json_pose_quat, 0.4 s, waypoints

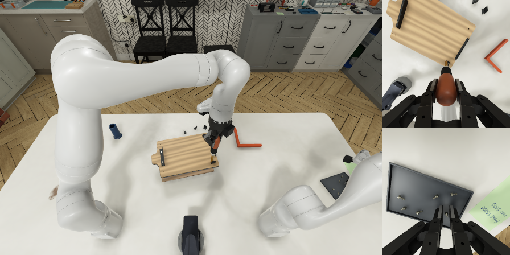R 228 -756 788, 0 1 -100, 58 -81 -1, 12. L 307 -99 1027, 0 1 -100, 65 -76 -1, 34. Camera -84 -1 1581, 63 -1 -77, -1 -100 0
{"right": {"position": [0.228, -0.756, 0.788], "rotation": [0.003, -0.952, -0.305, 0.002], "gripper": 0.012}, "left": {"position": [0.307, -0.099, 1.027], "rotation": [0.004, -0.939, -0.344, -0.002], "gripper": 0.034}}

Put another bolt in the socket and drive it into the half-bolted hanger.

{"left": {"position": [0.307, -0.099, 1.028], "rotation": [0.002, -0.939, -0.344, -0.002], "gripper": 0.000}}
